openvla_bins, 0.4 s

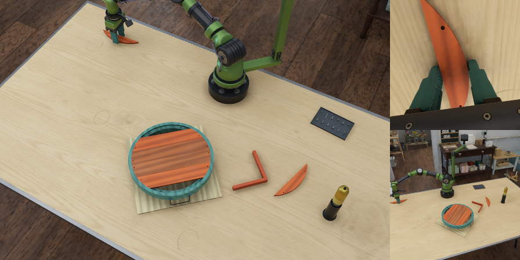R -351 -425 2056, 0 57 82, -44 74 -51, 40. Camera 1468, -1 -56 -83

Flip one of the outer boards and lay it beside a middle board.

128 126 125 128 128 129 62
